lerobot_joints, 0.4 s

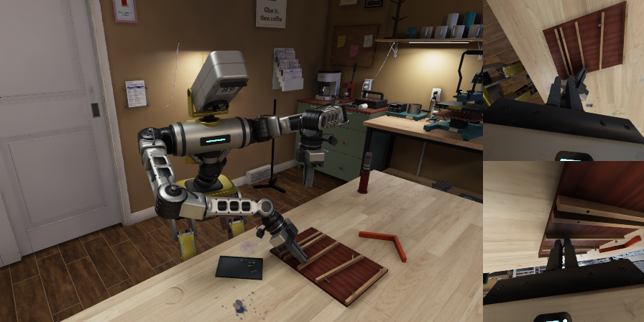R joints 72 3 -100 85 -143 49 -123, 476 160 37, 48 48 -73, -70 71 0, 6. L joints 115 55 -98 113 -72 96 -47, 387 223 258, 0 0 -100, 97 -26 0, 11. Torso joints 358. Base. Camera 1121 -346 679, -85 38 -36, 41 91 0
{"right_j1.pos": 71.9, "right_j2.pos": 2.9, "right_j3.pos": -99.7, "right_j4.pos": 84.7, "right_j5.pos": -143.4, "right_j6.pos": 49.1, "right_j7.pos": -122.7, "right_grip.pos": 6, "left_j1.pos": 115.3, "left_j2.pos": 55.4, "left_j3.pos": -97.9, "left_j4.pos": 113.2, "left_j5.pos": -71.8, "left_j6.pos": 96.3, "left_j7.pos": -47.1, "left_grip.pos": 10, "t1.pos": 357.7, "forward.pos": 0.0, "left.pos": 0.0, "turn_left.pos": 0.0}

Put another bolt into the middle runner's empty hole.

{"right_j1.pos": 71.9, "right_j2.pos": 2.9, "right_j3.pos": -99.7, "right_j4.pos": 84.7, "right_j5.pos": -143.4, "right_j6.pos": 49.1, "right_j7.pos": -122.7, "right_grip.pos": 19, "left_j1.pos": 115.3, "left_j2.pos": 55.4, "left_j3.pos": -97.9, "left_j4.pos": 113.2, "left_j5.pos": -71.8, "left_j6.pos": 96.3, "left_j7.pos": -47.1, "left_grip.pos": 10, "t1.pos": 357.7, "forward.pos": 0.1, "left.pos": 0.0, "turn_left.pos": 0.0}
